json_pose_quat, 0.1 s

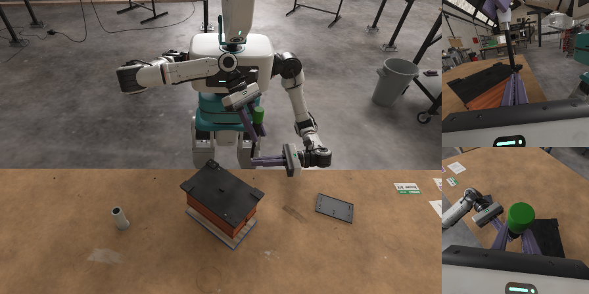R 417 84 1121, 49 43 -76, 66 -75 0, 30. L 405 85 969, 0 -99 -10, -100 0 0, 2. Base. Camera 1087 -64 1767, -69 2 -72, 1 100 2
{"right": {"position": [0.417, 0.084, 1.121], "rotation": [0.122, -0.876, -0.331, -0.327], "gripper": 0.030}, "left": {"position": [0.405, 0.085, 0.969], "rotation": [0.474, 0.524, -0.525, 0.474], "gripper": 0.002}, "base": [0.000, 0.000, 0.000]}

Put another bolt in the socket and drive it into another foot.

{"right": {"position": [0.415, 0.085, 1.115], "gripper": 0.000}, "left": {"gripper": 0.000}}
